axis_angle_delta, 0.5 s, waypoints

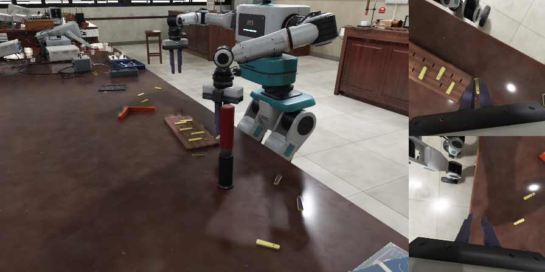R 361 -370 117, 0 0 -100, 100 0 0, 27. L 481 355 56, 0 0 -100, -57 82 0, 12. Base. Camera 977 1234 489, -40 -82 -40, -90 44 0

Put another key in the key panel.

right position: 0.0 0.0 -0.1
left position: 2.4 -6.5 0.2; rotation: 0.01 -0.01 -1.00 33.3; gripper: 0.0
base: 0.0 0.0 0.0
